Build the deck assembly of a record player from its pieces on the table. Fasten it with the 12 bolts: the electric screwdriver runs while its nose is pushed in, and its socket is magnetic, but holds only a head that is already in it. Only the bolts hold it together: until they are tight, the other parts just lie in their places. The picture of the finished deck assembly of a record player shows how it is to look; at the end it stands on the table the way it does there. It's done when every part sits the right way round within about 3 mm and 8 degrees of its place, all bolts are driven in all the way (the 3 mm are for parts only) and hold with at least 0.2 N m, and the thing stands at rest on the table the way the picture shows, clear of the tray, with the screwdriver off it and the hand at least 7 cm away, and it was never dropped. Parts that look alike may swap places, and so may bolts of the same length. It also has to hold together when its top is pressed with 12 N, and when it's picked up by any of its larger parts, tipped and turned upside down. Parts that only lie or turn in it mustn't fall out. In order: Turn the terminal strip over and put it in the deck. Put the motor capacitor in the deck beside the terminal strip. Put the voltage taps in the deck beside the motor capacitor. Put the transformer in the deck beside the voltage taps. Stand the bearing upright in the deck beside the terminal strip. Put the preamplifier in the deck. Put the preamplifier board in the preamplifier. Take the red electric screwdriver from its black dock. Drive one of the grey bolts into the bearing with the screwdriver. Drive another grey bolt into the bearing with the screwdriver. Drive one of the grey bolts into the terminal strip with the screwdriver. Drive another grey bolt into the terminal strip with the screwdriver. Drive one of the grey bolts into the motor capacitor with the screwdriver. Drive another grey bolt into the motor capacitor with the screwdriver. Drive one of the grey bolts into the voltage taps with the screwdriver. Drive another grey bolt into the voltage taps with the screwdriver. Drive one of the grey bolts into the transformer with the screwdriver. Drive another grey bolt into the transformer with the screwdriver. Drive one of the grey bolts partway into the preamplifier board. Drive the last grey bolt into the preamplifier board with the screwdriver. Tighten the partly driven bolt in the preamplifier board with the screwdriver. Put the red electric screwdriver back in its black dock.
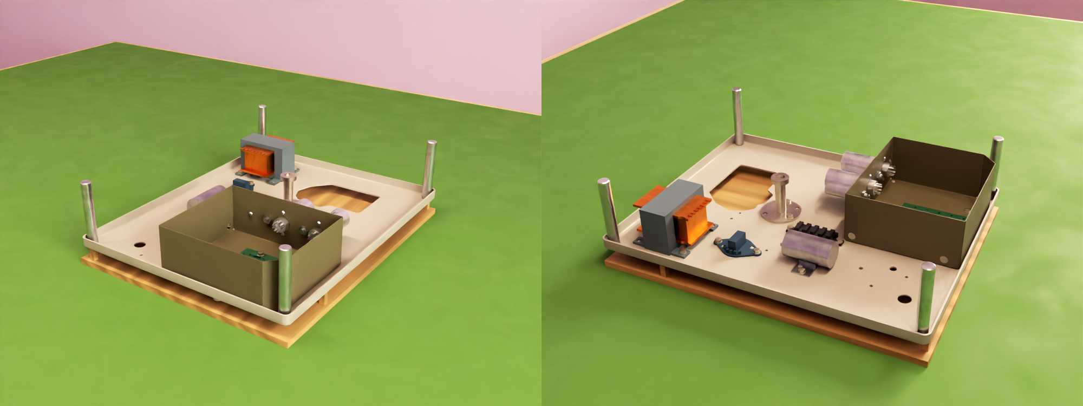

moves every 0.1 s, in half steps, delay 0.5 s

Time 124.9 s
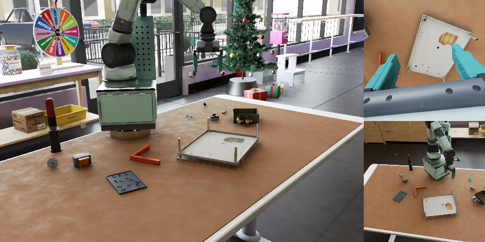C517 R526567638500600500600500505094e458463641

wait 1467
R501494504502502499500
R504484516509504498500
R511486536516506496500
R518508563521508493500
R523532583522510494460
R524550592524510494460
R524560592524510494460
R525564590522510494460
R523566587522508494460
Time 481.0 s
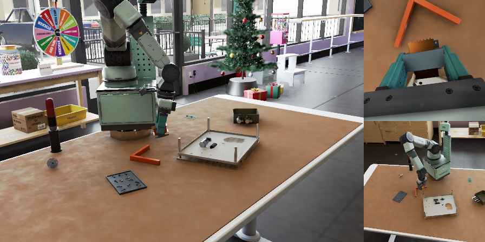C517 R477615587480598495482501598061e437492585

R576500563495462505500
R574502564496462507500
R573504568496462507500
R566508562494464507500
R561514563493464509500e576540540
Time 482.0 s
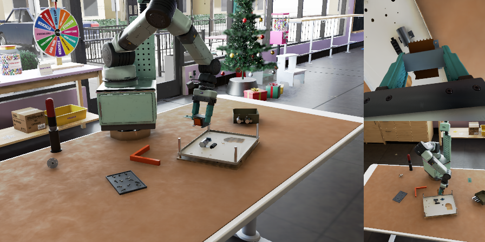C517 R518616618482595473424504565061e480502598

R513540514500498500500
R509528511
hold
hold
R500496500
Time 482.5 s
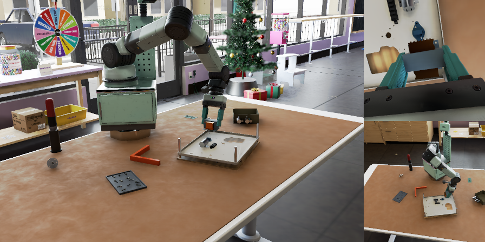C517 R529626629482592466411500546061e496514607

hold
hold
hold
hold
hold
hold
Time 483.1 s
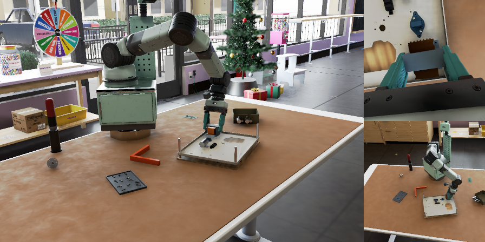C517 R530631631483593466411500545061e500520609

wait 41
R500498500
R500502500
R499506502
R501506502
R502504501
R500502500
hold
hold
R500498500500500500500
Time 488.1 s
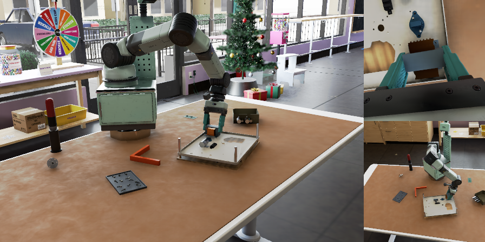C517 R530633631483593466411500545061e500520609

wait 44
R500502500500500500514
R500502500500500500508
hold
hold
hold
hold
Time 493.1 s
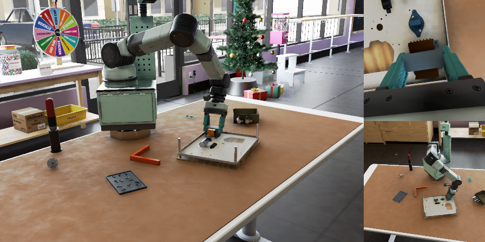C517 R530634631483592466411500545061e501521609

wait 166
R499494502
R503476505
R505460505500502500500e488476497
R503450505501506498500
R492452492499512496500
R478456469499522489500
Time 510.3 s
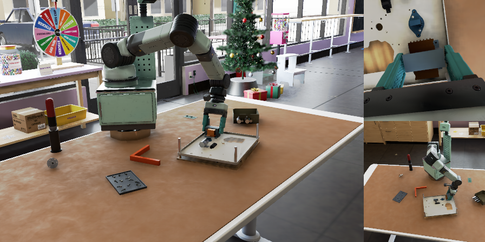C517 R530634631483592466411500545069e501521609

R460464443500532485500
R446470425500536485500
R438478418500534485500e421456449
R430482414500534485500
R427484418499534487463
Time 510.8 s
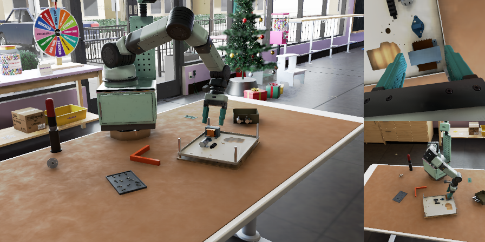C517 R530623630483593467414502550069e497515609

R427486420501536488500
R424490423501534488500
R421494424501532488500e410472471
R416496427501532488500
R415496433501534490500
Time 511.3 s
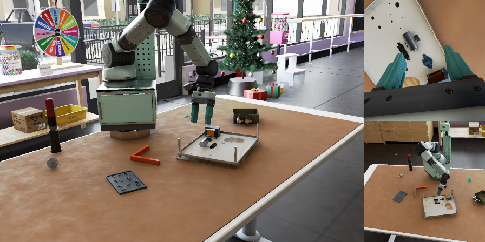C517 R514617611487595471434513574069e479502597

R414496437501534490500
R409498439501534490500e413480492
R407500445501532490500
R402500450503532490500
R399500453503532490500
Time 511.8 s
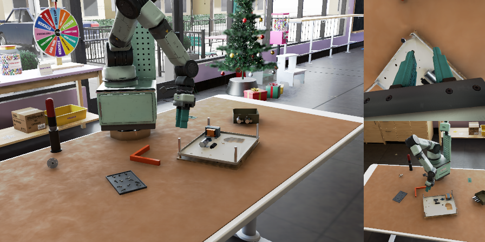C517 R494615591489597476461518590032e456493590

R400502458503532490500
R397504461502534492500e416492510
R397506467502534492500
R394506471502534492500
R396506477502532492500
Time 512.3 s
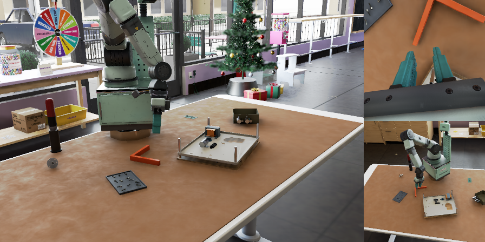C517 R469614577492598481491519598032e434487589

R393506483502532492500
R392508487504534493500
R393508491504534493500e427504525
R393510497504534493500
R389512503504534493500
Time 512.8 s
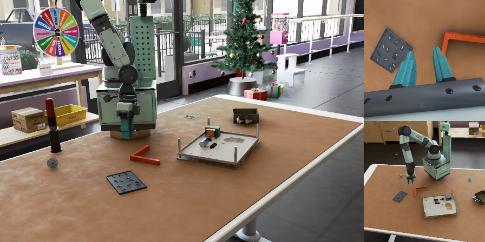C517 R442615568494599485522516596032e414485592

R393512506504534495500
R394514508504534495500
R395516510504536495500e419524538
R394520516506536493500
R395522519505538495500
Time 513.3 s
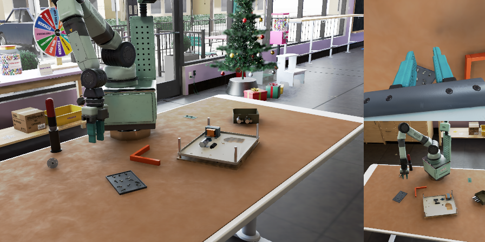C517 R414618566497599490551510586032e395486599

R403526519505536495500
R416534520505536495500
R433538517505532495500
R464536509504522499500
R484528504502514501500
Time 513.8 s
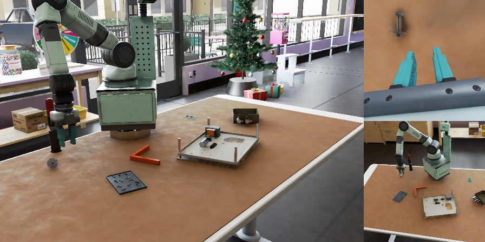C517 R386622569500600494576503565032e375491608

R498514499
R498504499
hold
R500500500
hold
